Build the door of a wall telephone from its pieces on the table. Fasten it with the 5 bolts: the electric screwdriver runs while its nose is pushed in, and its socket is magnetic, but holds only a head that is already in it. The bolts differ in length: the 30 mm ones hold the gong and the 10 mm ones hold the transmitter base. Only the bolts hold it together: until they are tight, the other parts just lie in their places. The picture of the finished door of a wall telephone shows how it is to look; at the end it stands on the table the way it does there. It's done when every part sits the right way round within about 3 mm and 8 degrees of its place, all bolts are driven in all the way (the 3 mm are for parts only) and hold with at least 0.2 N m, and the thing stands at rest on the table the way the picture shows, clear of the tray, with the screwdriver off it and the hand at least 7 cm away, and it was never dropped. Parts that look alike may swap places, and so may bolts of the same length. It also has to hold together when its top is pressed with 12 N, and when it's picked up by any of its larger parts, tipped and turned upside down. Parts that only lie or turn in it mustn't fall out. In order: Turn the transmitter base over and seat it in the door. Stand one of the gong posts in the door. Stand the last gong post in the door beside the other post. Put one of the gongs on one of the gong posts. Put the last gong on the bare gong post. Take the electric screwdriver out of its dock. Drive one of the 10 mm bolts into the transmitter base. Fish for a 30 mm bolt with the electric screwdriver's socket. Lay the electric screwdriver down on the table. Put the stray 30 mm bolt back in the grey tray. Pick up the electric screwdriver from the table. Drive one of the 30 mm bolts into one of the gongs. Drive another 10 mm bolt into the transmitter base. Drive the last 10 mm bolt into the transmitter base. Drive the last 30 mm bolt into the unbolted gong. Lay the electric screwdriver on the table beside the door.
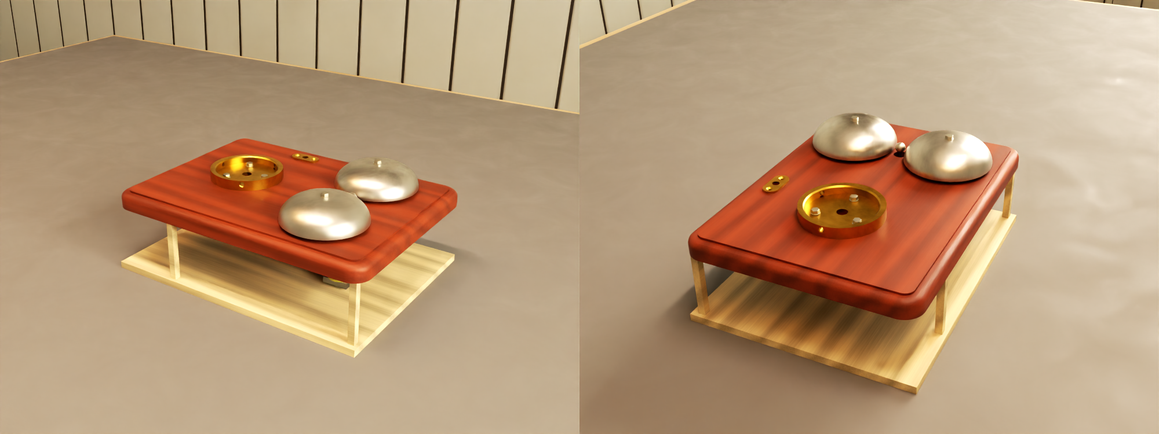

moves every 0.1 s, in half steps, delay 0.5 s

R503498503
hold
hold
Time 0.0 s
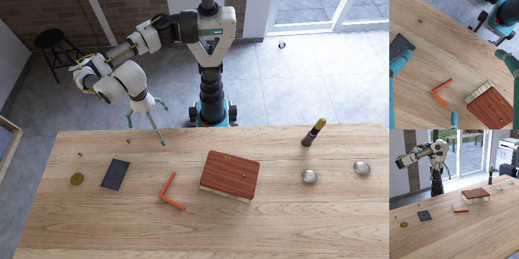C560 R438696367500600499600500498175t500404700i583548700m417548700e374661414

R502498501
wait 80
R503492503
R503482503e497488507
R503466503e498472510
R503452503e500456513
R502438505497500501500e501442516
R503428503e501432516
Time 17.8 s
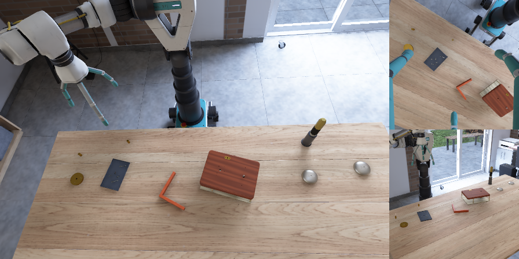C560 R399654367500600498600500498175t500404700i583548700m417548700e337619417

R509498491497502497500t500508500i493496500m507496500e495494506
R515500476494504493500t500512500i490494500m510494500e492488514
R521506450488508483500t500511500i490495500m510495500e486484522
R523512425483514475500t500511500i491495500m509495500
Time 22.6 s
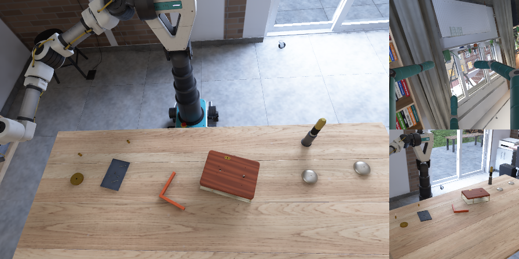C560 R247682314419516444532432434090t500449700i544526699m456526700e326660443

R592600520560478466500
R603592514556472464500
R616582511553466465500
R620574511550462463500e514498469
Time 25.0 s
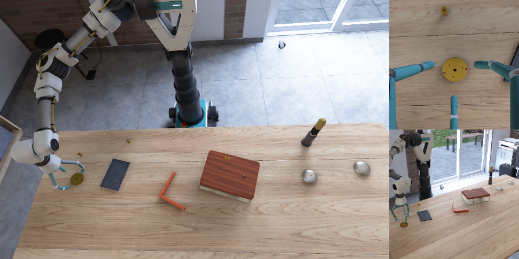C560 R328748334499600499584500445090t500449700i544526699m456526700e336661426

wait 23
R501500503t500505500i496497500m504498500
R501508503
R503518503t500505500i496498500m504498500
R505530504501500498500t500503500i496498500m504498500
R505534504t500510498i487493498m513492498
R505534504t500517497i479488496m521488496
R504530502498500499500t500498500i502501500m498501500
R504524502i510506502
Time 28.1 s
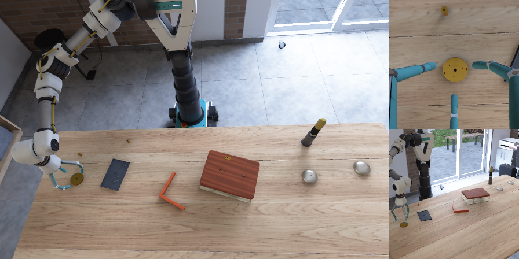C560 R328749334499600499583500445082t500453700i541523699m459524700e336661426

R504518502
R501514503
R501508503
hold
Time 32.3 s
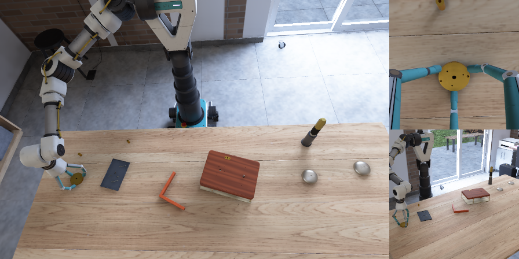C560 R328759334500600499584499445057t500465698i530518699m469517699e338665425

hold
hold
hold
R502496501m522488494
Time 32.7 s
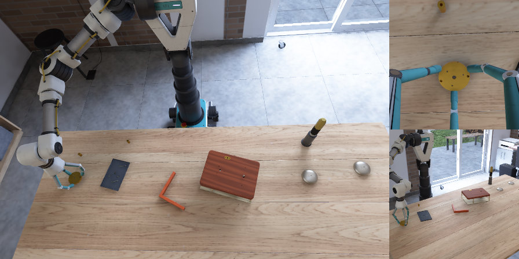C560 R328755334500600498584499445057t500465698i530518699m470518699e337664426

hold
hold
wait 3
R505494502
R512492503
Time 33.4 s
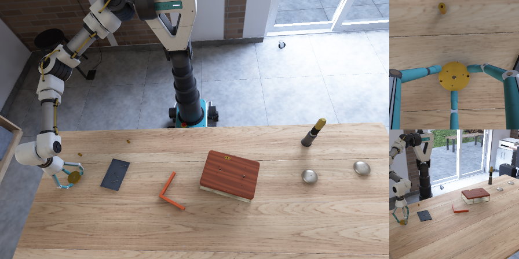C560 R328753334500600499583499445057t500465698i530518699m470518699e337663426

R523490504500498500500
R534486502
R547484502
R561480501500498500500
R574476501500496500500
R586472500500496500500
R599470499500494500500
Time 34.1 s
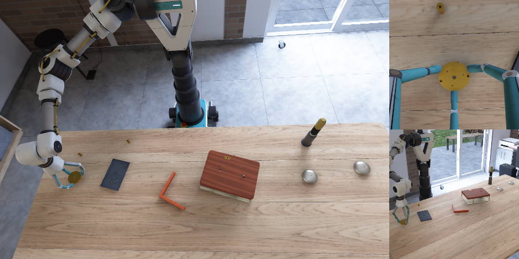C560 R330753334500600498584499445057t500465698i530518699m470518699e337663426

R611470498500494500500
R619470499500494500500e517502477
R623470501500494500500
R623472501500494500500
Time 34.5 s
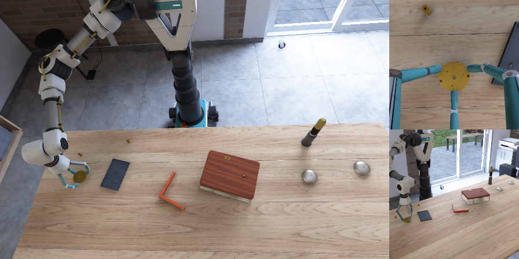C560 R338750334500600498584499446057t500465698i530518699m470518699e337663426

R625474500500494500500
R625476500500494500500
R626478498501494498500
R623478499501494498500
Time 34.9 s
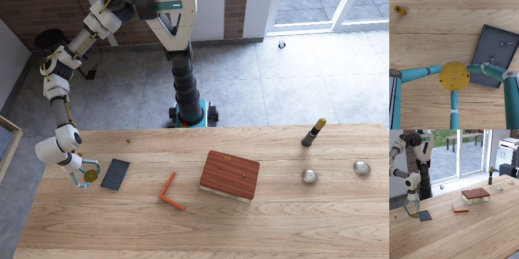C560 R355746333500600498586499449057t500465698i530518699m470518699e338664424

R623480499501494498500
R625480500500494500500
R628480499500494500500
R627482501500494500500m522487494e561506453
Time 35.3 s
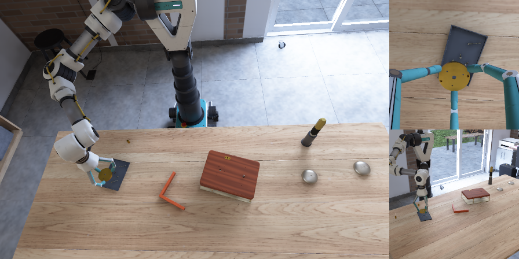C560 R375742333500600498588499452057t500465698i530518699m470518699e343665419

R627484501500494500500
R627486501500494500500
R627486501500494500500m522488494
R627486501500494500500
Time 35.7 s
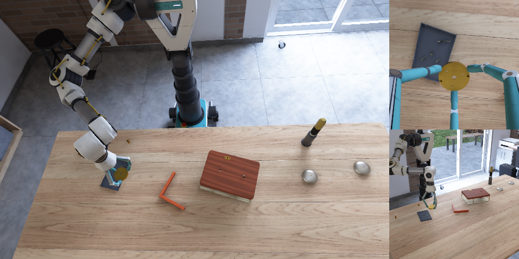C560 R395740332500600498589499455057t500465698i530518699m470518699e350668413

R627488501500494500500
R625488500500494500500
R625490500498494499500
R626490498498494499500
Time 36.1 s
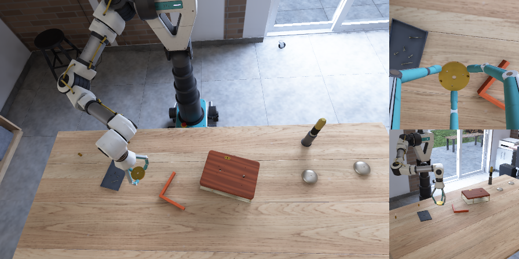C560 R416737331500600499591499458057t500465698i530518699m470518699e361669405

R627492501497494501500
R627492501499494502500e598490468
R627494501499494502500
R622492498498494499500
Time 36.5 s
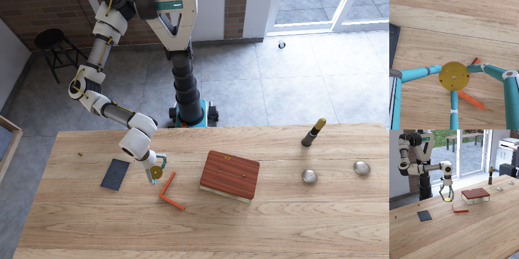C560 R433736331500600499592500461057t500465698i530518699m470518699e374671398

R615494500498494499500
R603494501
R591494502498496499500
R576496502500496500500
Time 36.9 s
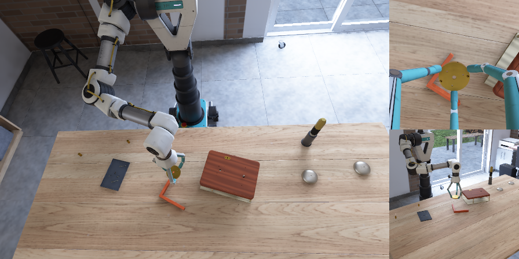C560 R456735330500600499593500464057t500465698i530518699m470518699e389671393

R562496500
R548496500
R537496501498498499500
R523496502
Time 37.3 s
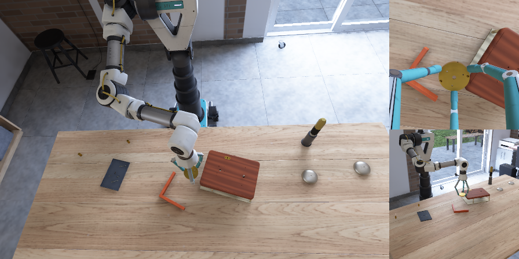C560 R475734330500600498594500467057t500465698i530518699m470518699e405669389

R512496503
hold
hold
hold
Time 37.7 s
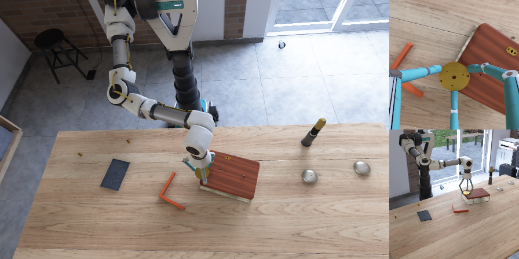C560 R486734329500600499595500469057t500465698i530518699m470518699e416667388

hold
hold
hold
R501502503
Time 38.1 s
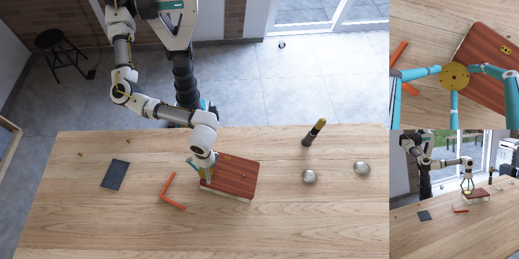C560 R489734329500600498595499469057t500465698i530518699m470518699e418667388

R501508503
R501512503502500501500
R501512503
R500512504
R498512504
R498512504
R498512504
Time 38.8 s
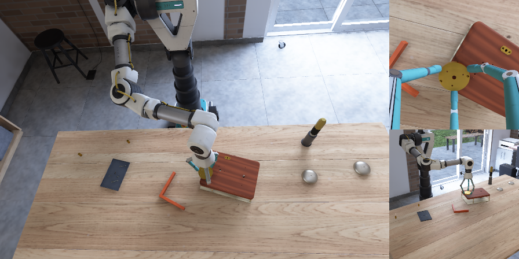C560 R489735329500600498595499469057t500465698i530518699m470518699e418667389

R500510504
R501508503
R501506503
R501506503
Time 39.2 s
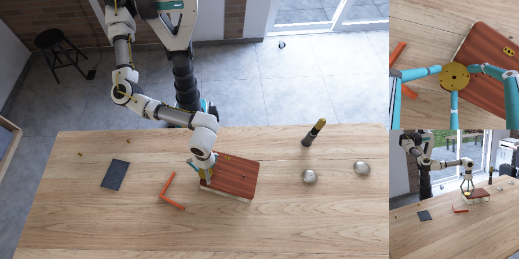C560 R489738330500600499595500469057t500465698i530518699m470518699e418668389

R501506503
R501506503
hold
R502500501
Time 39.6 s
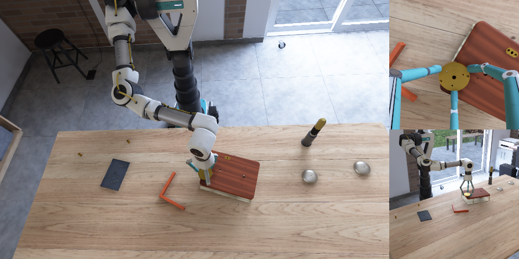C560 R488740330500600499595500469057t500465698i530518699m470518699e418669389

R502498501
hold
hold
hold
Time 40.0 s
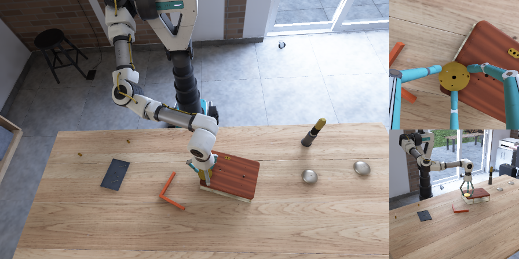C560 R488741330500600499595500469057t500465698i530518699m470518699e418670390

hold
hold
hold
hold
hold
hold
hold
hold
hold
hold
Rt500514498
hold
hold
R501498503
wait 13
Rt500511498i484491496m517491496
Rt500504499i494497499m506497499
Rt500499500i501500500m499500500
Rt500499500i501501500m499501500
Rt500498500i501501500m499501500
Rt500498500i502501500m498501500
Rt500494500i505503500m495503500
Rt500493500i507504500m492504500
Ri505503501m494503501
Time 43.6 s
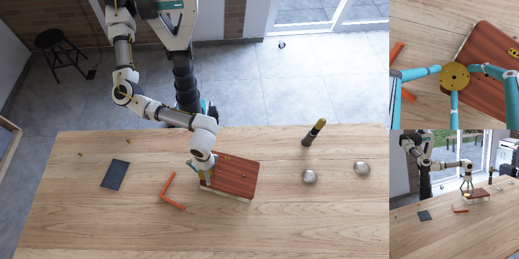C560 R488741330500600499595500469060t500464699i532518699m468518699e418670390

Rt500497501
Ri501501501
Ri502501500
hold
Ri502501500
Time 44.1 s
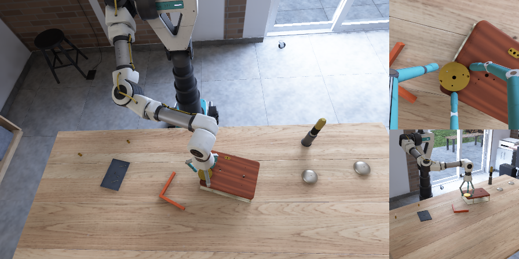C560 R488741330500600499595500469075t500456699i537522699m462522699e418670390

hold
Rm499501500
Ri500499500
Rt500499499i501500500m498502500
R501494503
R499490502499502497500t500499500
R497482503496504494500
R493478506497508488500t500505500i496498500m504497500
R489476506497512479500t500510500i491495500m509494500
R483478508498518471500t500512500i490494500m510494500
R477482507500526462500t500505500i496498500m504497500
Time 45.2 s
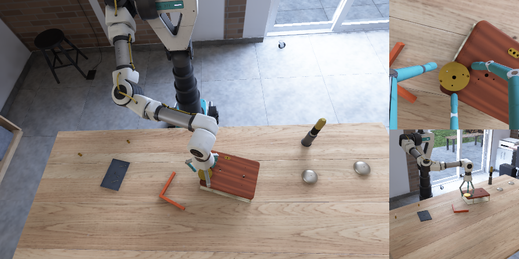C560 R488741330500600499595500469080t500454699i540523699m460523699e418670390

R472486509500532456500t500505499i494497499m506496499
R469492510501536450500t500506499i492496499m508496499
R469494510501538445500
R471496511502538444500t500505499i494497499m506497499
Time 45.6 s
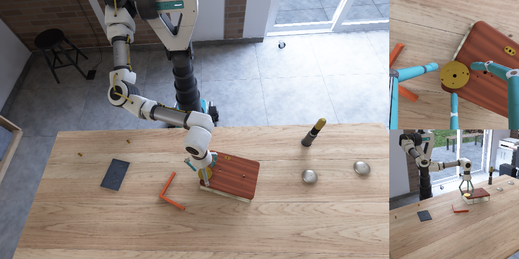C560 R488738330506600497594493466071t500459699i536521699m463521699e413671390

R471498511502538444500t500499501i503501501m498501501
R472500514502536442500i504502501
R472506514503534440500t500501501i498499501m502499501
R473510512506532439500t500509500i495497500
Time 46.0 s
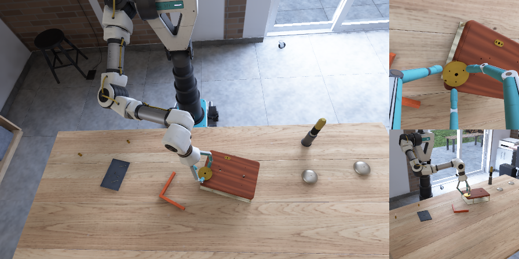C560 R485736331528596493583473452051t500468699i527516699m472516699e397679396

R472518509510528439500t500505500i496498500m504497500
R474524508513524438500t500504500i496498500m504497500
R474530508514520436500t500503500i496498500m504497500
R476534509514520436500t500500501i501500500m501500500
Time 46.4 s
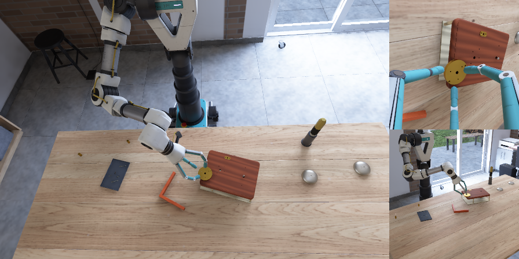C560 R482735332554583485559450436048t500470699i526515699m474515699e381691409

R479534508514518436500t500505499i495497499m505497499
R483536508514516436500t500506498i493496498m507496498
R489536506513514438500
R495532502511512443500t500498501i502501501m498502501
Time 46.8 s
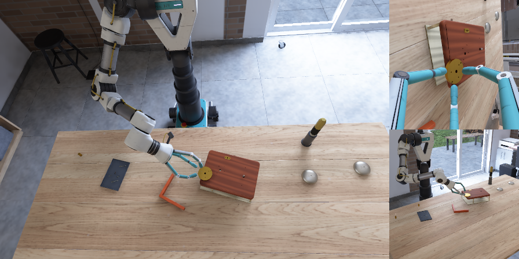C560 R479736334576561478528439426036t500476699i521512699m479512699e373701425

R501526503509510451500m495503502
R505520502506506463500
R506512501503502475500
R506506501
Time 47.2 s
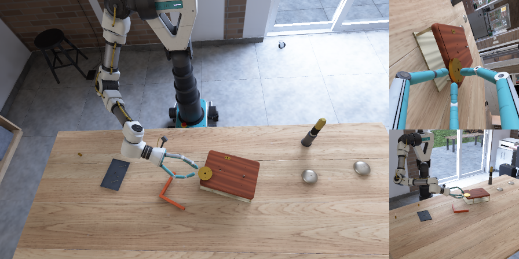C560 R477740335591533473498440420024t500482698i516509698m485509698e372709437

hold
hold
R501498503500500500500
R501498503
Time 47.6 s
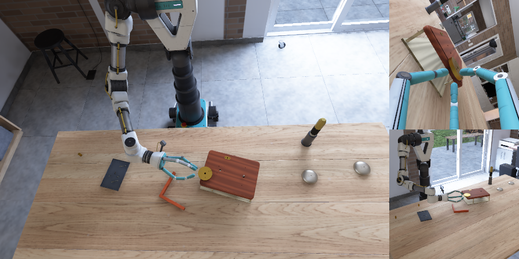C560 R477744335595507469477449417027t500480699i517510699m483510699e382716442

hold
hold
R504498502
R509496500
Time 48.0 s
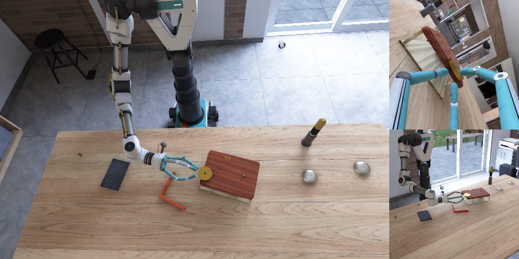C560 R477744334595502469474450417028t500480699i517510699m482510700e385716442

R517496497
R525496494
R528498491
R527498493
R520498494
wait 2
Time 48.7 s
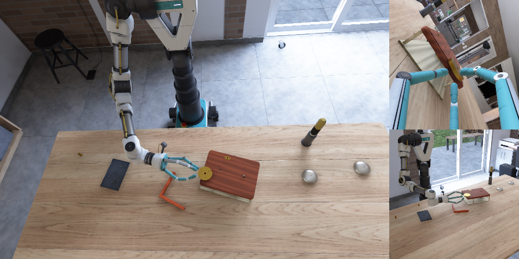C560 R478744334595502469474450417028t500480699i517510699m482510700e386716442

hold
hold
hold
Rt500501500m501499500
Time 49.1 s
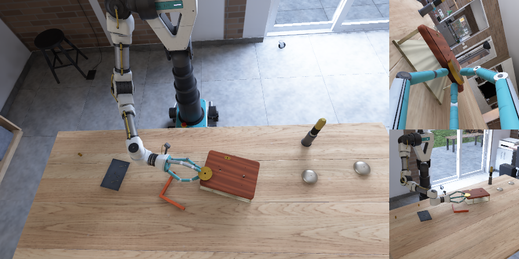C560 R482744333595502469474450417028t500480699i517510699m482510700e388717440

Rt500502499i498499499m503498499
Rt500505498i493496498m507496497
R504498502t500505499m507496498
hold
Rt500502500i497498500m503499500
Rt500497501i504502502m497502502
Rt500498501i502501501m498501501
Rt500502500i496498499m503498499
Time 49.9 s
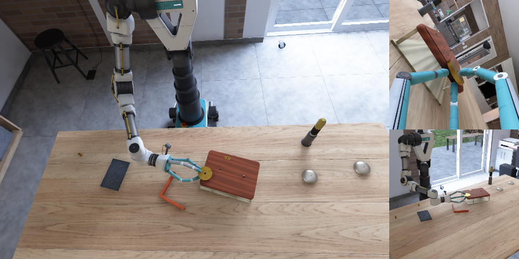C560 R482744332595502469474450417024t500481699i516510699m484509699e389716440

Rt500505499m506497498
Ri495497499
Rt500503499i495497498m504498499
hold
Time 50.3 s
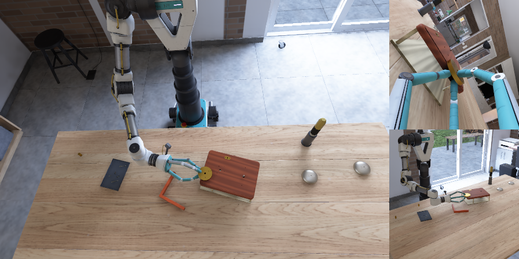C560 R483744332595502469474450417015t500485698i513507698m489506698e389716439

hold
Ri495497499
hold
hold
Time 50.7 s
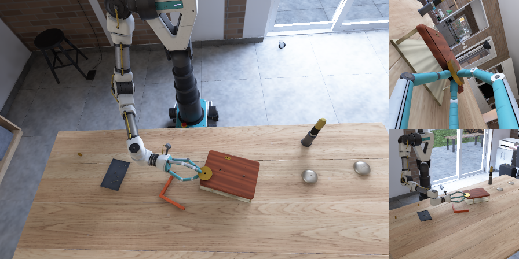C560 R483744332595502469474450417011t500488698i512507699m491505698e389716439

Rt500502500
R501498503
Rm503499500
Ri494497498m504499500
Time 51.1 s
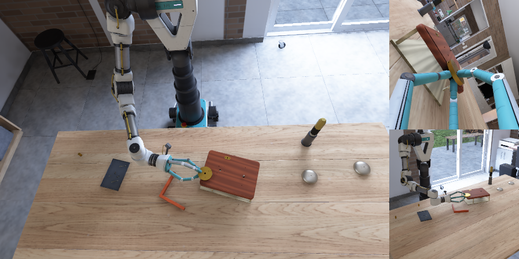C560 R483744332595502469474450417010t500489698i511507698m492503697e389716439

Rt500504499i492495497m506498498
Rt500508498i487492495m511495496
Rt500508497i485491494m511495495
Rt500508497i484491494m512495495
hold
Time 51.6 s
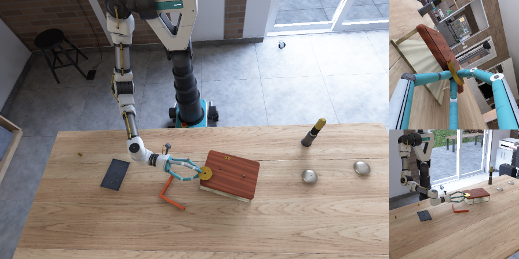C560 R483744332595502469474450417009t500489698i512507699m492503698e389716440

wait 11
R502496501
R501494503500500504500
R502490501502500510500
R501484503504500515500
R504480502507500523500e449480492
R506474501510500531500m511496496
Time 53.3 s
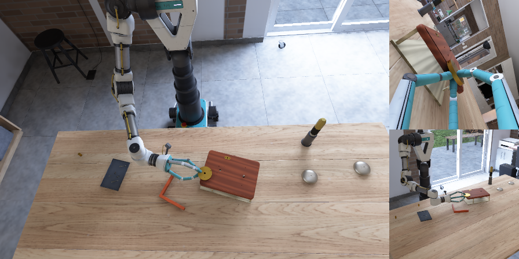C560 R483744332595502469474450417004t500493697i511506699m495501697e389717440

R506470501512500536500
R509466500512500541500
R513464500512500545500
R516460499515500549500
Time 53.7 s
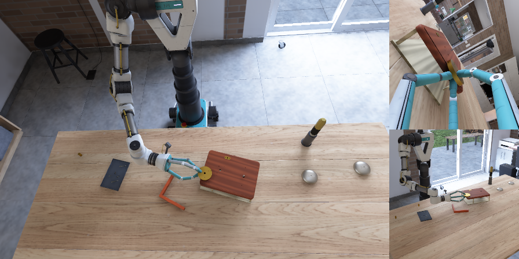C560 R483743332595507469476450417004t500493697i511506699m495501697e387716440

R521460498516502551500
R522460495516502556500
R527460495517502558500
R530458492520502562500
